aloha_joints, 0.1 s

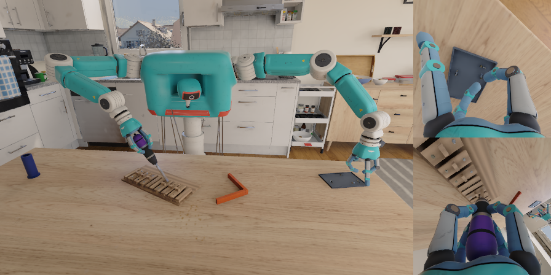R joints 83 60 -93 119 87 -36 -8, 405 -107 156, 10 53 -84, 10 84 54, 28, tips 0 -21 123, 20 0 122, 0 21 122, -20 0 122. L joints 60 89 -113 60 -46 49 43, 322 728 48, 0 0 -100, 20 98 0, 13, tips 0 13 111, 93 0 112, 0 -13 111, -92 0 112. Torso joints 453. Base. Camera 1140 234 535, -91 -12 -40, -13 99 -2
[1.051, 1.555, -1.966, 1.049, -0.799, 0.852, 0.749, 0.10, 0.000, 0.013, 0.111, 0.093, 0.000, 0.112, 0.000, -0.013, 0.111, -0.092, 0.000, 0.112, 1.443, 1.053, -1.632, 2.080, 1.514, -0.625, -0.145, 0.23, 0.000, -0.021, 0.123, 0.020, 0.000, 0.122, 0.000, 0.021, 0.122, -0.020, 0.000, 0.122, 0.453, 0.000, 0.000, 0.000]

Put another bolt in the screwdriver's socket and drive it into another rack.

[1.051, 1.554, -1.965, 1.048, -0.798, 0.853, 0.748, 0.10, 0.000, 0.013, 0.112, 0.096, 0.000, 0.108, 0.000, -0.013, 0.111, -0.096, 0.000, 0.109, 1.443, 1.052, -1.632, 2.080, 1.513, -0.624, -0.144, 0.11, -0.001, 0.002, 0.110, -0.006, -0.004, 0.107, -0.005, -0.009, 0.103, 0.010, -0.003, 0.102, 0.453, 0.000, 0.000, -0.001]
